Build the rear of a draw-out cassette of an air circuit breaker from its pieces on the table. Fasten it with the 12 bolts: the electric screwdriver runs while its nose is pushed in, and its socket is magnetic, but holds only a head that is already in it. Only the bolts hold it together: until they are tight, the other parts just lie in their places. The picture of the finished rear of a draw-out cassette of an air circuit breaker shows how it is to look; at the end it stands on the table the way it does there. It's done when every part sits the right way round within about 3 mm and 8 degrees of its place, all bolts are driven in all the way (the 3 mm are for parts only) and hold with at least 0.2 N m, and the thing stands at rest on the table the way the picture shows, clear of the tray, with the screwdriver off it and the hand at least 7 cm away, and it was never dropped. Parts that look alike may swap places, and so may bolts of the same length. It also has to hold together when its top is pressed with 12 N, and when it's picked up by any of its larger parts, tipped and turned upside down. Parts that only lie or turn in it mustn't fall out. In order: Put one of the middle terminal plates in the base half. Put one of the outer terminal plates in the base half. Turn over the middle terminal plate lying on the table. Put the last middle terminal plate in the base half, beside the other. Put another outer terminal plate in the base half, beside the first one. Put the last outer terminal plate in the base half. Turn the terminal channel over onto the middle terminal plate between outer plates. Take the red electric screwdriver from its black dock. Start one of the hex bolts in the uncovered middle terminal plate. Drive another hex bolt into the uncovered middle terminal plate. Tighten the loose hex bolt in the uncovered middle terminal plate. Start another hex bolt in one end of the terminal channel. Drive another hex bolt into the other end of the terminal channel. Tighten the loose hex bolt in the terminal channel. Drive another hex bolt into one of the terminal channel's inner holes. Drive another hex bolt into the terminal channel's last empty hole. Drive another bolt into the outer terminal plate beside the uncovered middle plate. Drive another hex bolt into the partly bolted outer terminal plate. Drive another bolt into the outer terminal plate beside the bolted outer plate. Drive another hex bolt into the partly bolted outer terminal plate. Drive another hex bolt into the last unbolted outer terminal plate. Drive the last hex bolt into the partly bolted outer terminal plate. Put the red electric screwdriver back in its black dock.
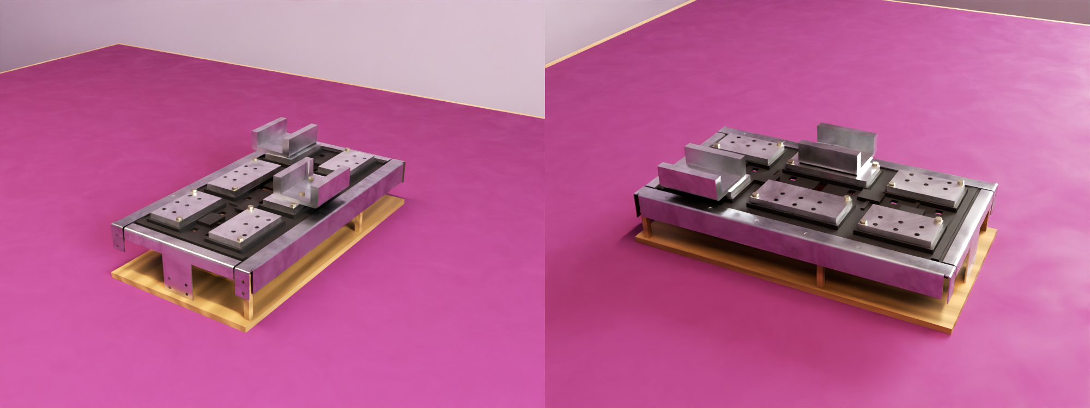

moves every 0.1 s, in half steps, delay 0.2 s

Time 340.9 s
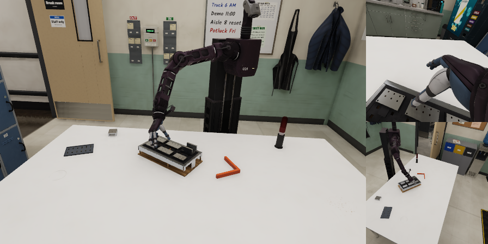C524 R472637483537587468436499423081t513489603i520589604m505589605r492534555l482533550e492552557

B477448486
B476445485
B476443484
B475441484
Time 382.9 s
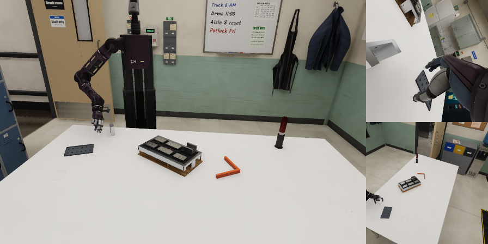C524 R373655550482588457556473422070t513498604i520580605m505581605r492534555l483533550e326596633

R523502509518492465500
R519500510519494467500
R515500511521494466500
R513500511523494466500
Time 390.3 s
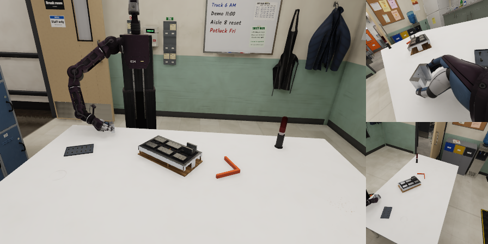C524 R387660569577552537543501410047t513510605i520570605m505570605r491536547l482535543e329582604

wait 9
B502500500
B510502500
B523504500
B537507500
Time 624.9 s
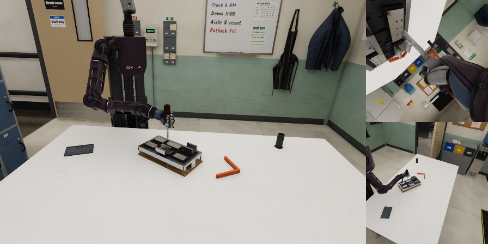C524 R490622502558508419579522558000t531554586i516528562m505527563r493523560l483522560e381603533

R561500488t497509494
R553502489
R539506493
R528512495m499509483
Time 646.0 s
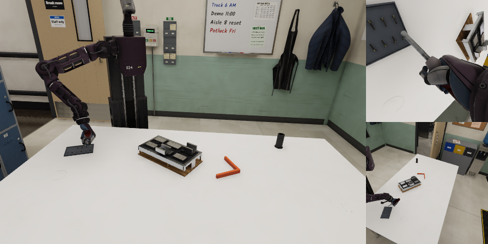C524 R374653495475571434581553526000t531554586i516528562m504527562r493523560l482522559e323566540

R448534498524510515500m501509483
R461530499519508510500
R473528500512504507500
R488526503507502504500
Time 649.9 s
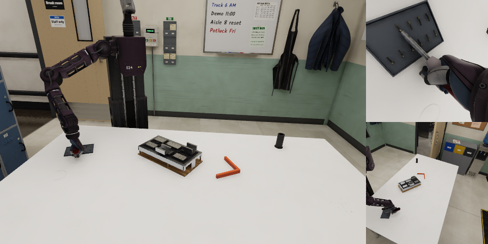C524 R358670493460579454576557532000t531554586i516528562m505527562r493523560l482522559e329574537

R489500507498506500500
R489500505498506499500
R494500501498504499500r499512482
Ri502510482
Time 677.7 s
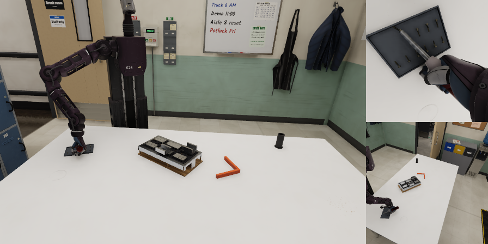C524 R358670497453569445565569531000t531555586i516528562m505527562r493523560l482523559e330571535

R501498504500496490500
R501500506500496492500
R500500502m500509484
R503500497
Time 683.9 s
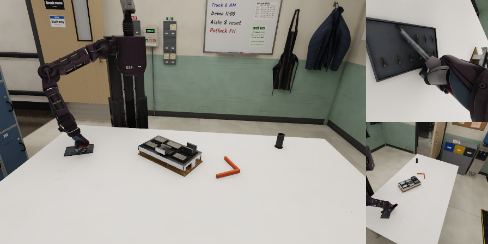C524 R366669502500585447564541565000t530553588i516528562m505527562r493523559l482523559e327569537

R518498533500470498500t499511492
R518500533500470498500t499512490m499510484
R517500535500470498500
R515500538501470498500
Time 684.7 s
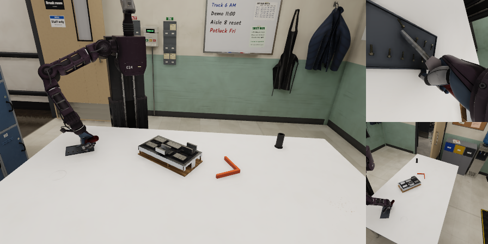C524 R374669511524583450532542585000t529550592i516528562m504527562r493523559l482523559e327569538

R504500534501478496500t500515486m500510484
R502500524
Rt500515485
Rt499514486l498512481
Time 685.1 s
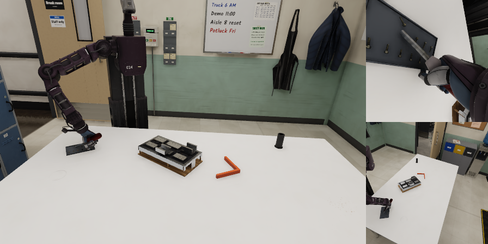C524 R375668516533583455517542589000t531551590i516528562m504527562r493523559l482523559e327569538

hold
Rt499511488
Rt498508492i502510482
R502500500500500498500
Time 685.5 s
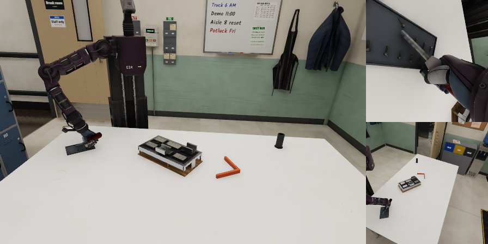C524 R375669517533583455517541590000t532558582i516528562m504527562r493523559l482523559e326569538

hold
Rm500510484
Rt497506496l499512480
hold
Rt497505497
Rt498505498
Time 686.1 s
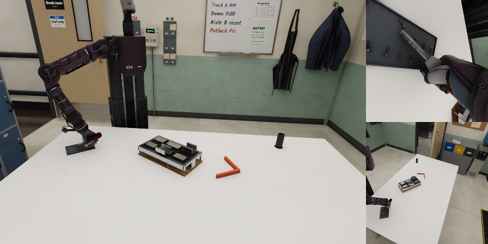C524 R375669517532583456517541590000t531558580i516528562m505527562r493523559l482523559e326569538

Rt498504499
Rt498504499
Rt498503499
Rt497503500
hold
Rt497503499
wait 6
Rt497503499
Ri502510483m500510485
hold
hold
hold
Rt497503498
R504494501
R505486503
R507476504
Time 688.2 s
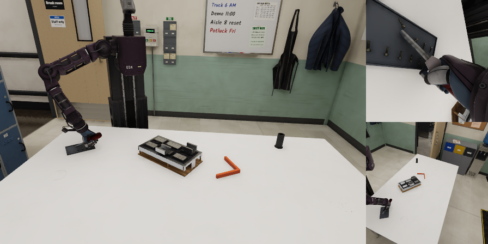C524 R375669517532583455517541590000t531555586i516528562m505527562r493523559l482523559e327569538

R508472508
R509472512l498512480
R509474512
R506482509
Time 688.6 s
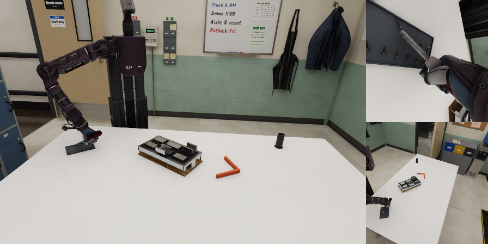C524 R376665518533583455517541589000t530555585i516528562m505527562r493523559l482523559e325567538

hold
hold
hold
Ri502511483
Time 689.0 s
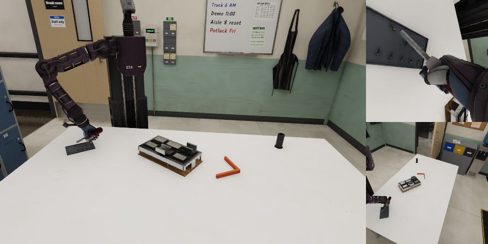C524 R376662519533583455517541589000t530555585i516528562m505527562r493523559l482523559e324564539

hold
hold
R502498501500500502500
hold
Rl499512480
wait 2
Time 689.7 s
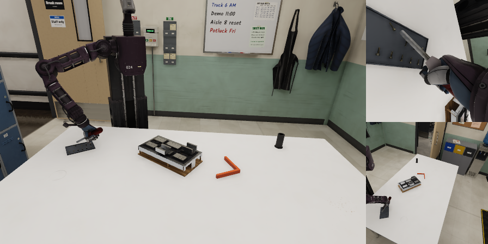C524 R376662519533583455517541589000t530555585i516528562m505527562r493523559l482523559e324564539

hold
hold
Rt498503499
hold
hold
Rt498503498
hold
hold
hold
hold
hold
hold
hold
hold
hold
hold
Rt498503499
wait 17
R500496498500502502500
R497498495499506504500
R490500486498512509500
R487502480499516513500i502511484
R485502471498522517500
R482502465494526520500
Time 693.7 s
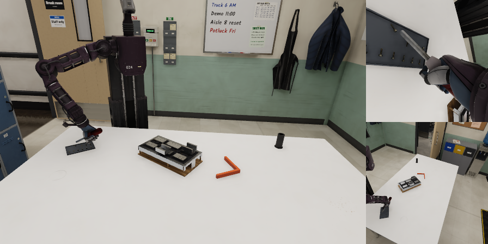C524 R375662518529584453520543588000t531555586i516528562m505527562r493523559l482523559e324564538

R481500461492530520500
R480498459491532521500t497504498
R480498458490534519500
R479500456488534519500
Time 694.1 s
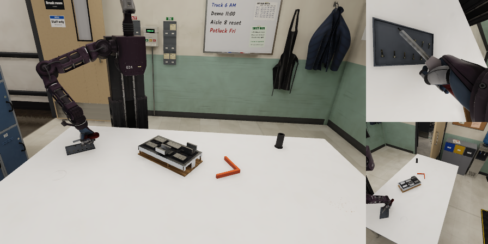C524 R371663510509584447529548583000t531555586i516528563m505527562r493523559l482523559e326566537

R480500458488534517500
R480498458485534516500
R480496459485534514500i502510483
R483498463484534512500
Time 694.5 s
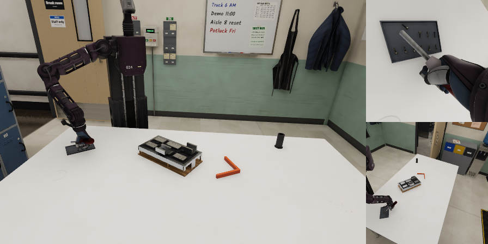C524 R366663501485580442540559570000t530555585i516528563m505527562r493523559l482523559e328568536

R483498465482534510500
R482500467481534509500
R484498469481530509500
R487498472483526508500t498503498e510510491
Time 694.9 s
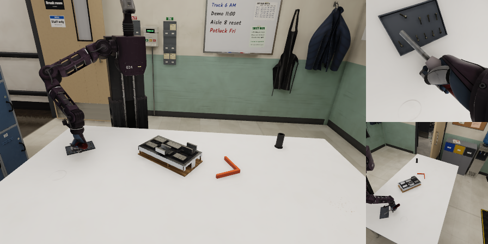C524 R361663492464571439550570552000t530555585i516528563m505527562r493523559l482523559e330571535

R495502479487520505500l498511479
R496506484490514502500
R498512490496508501500
R499518496498504500500
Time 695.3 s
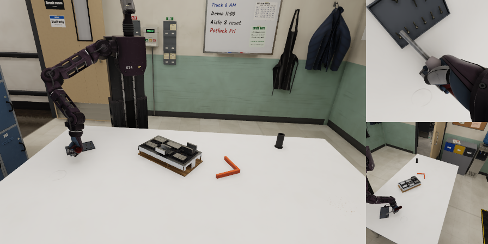C524 R358664486449562440554577533000t531555585i516528563m505527562r493523559l482523558e332574534

hold
R501504504
Rl499512480
hold
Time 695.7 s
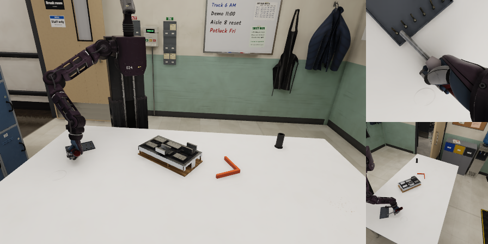C524 R357667484446560441555578529000t531555585i516528562m505527562r493523559l482522558e334577534

hold
hold
hold
hold
hold
hold
Rt498502499
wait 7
Rl499512480
Ri502510482
R500498500500500498500
R498500500499498496500
R496502499499498496500
R494506499
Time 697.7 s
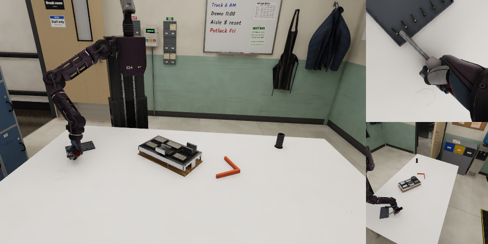C524 R357667484446560441555578529000t531555585i516528562m505527562r493523559l483523558e334577534

R494506499
R498506500t498503499
R500504502502500501500
hold
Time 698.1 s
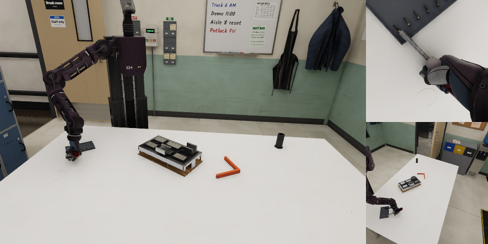C524 R355668484448560440556578529000t531555585i516528562m505527562r493523559l483523558e333577535

R501500504
R499500504500500498500
R496500507
R494496508500502498500
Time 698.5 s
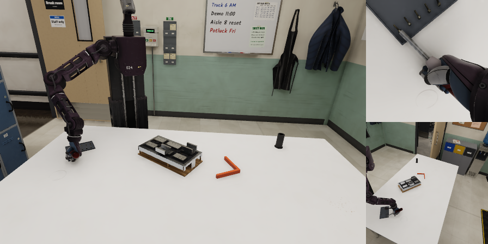C524 R355669484447560440555578530000t531555586i516528562m505527562r493523559l483523558e334578534

R494498510500504500500
R492498508500504500500
R492498508500504500500
R492496508500504498500
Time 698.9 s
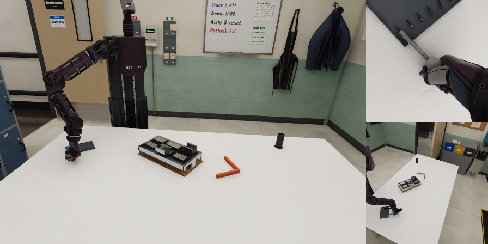C524 R354669485447561441556578529000t531554586i516528562m505527562r493523559l483523558e333577535

R492496508500504498500
R490498509500504500500t497504498i502510483
hold
R497498505500502500500
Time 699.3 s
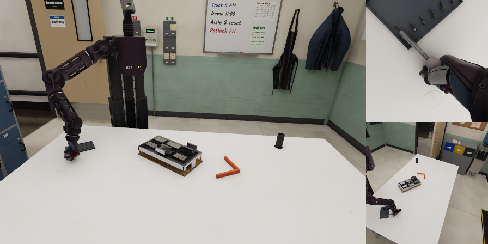C524 R352669486445561442557577527000t531554586i516528562m505527562r493523559l483523558e332576536

hold
hold
hold
hold
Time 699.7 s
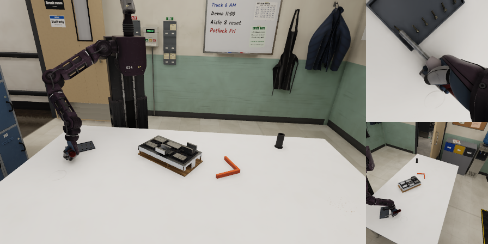C524 R350669487444560443557578526000t530555586i516528562m505527562r493523559l483523558e332576536

hold
hold
hold
hold
Rt498504497
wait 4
Rt498503499m499510486l499512481
hold
hold
R500500502m500510485
R500502502
R497502505
R492502508500504498500
R488500511l498512480
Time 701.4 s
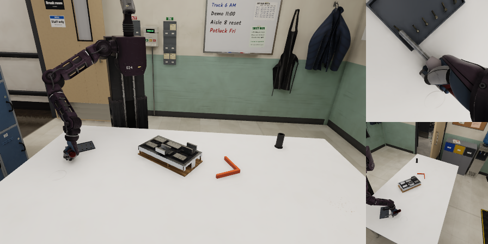C524 R350670487444561443557578527000t531555585i516528562m504527562r493523559l483523559e332576536

R490498509498506499500
R491498506
R491498504498504500500
R489498507498504500500
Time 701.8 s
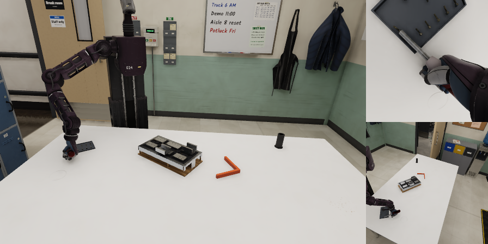C524 R348670489443561445558577526000t531555585i516528562m504527562r493523559l482523559e331576537

R489498507498506499500
R493498506
hold
hold
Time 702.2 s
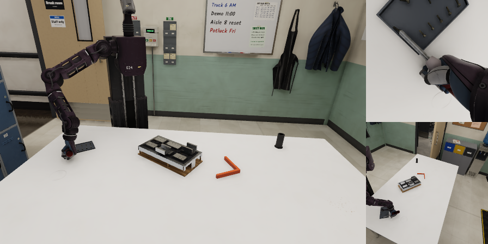C524 R346670490441561447558578524000t531555585i516528562m504527562r493523559l482523559e330575537

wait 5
Ri503510483
Rm501510485
hold
hold
hold
Rm500510484
hold
hold
Ri502510483
hold
Rm499510484l499512479
R507498503498496500500
R514498505498488500500
R518498506498482499500
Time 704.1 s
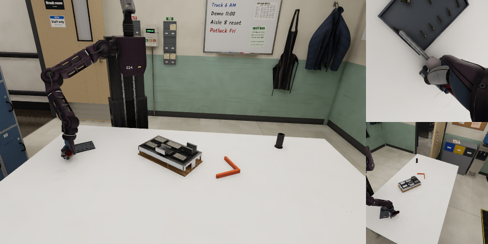C524 R346670490441561447559577523000t531555585i516528562m505527562r493523559l482523559e330575537

R516500508500480498500
R517500512500480498500
R516500517498478500500
R517500521498476500500m500510485
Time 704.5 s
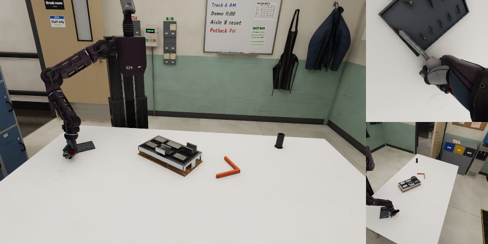C524 R349670491447561441556577529000t531555585i516528562m504527562r493523559l482523558e329574538

R518502523498474499500
R518500523498474499500
R514498523500476498500
R513498522500476498500
